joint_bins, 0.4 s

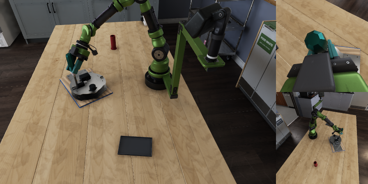R joints 24 17 22 111 41 39 -98, 482 74 184, 48 49 -72, 71 -70 -1, 38. Camera 250 957 765, -9 -75 -65, -99 13 0

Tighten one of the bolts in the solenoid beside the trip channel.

128 129 129 129 130 126 126 76
